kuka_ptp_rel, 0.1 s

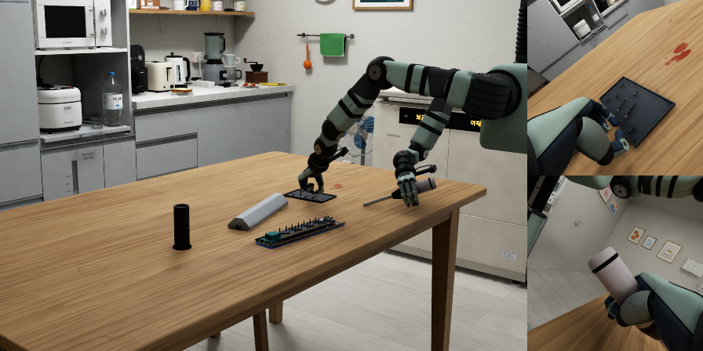R joints 88 6 20 78 -49 -44 -77, 337 32 791, -49 33 -81, -23 85 48, 0, tips 13 40 100, 18 43 103, 4 30 98, -10 37 99. L joints 104 -2 -5 70 -18 0 11, 632 139 786, -10 -27 -96, -100 4 9, 2, tips 15 -29 91, 15 -50 92, 6 -37 62, -9 -34 55. Torso joints 716. Base. Camera -581 1826 1326, 63 -74 -23, -76 -65 1

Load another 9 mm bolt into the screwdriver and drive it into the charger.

L: GRIP(2.0)
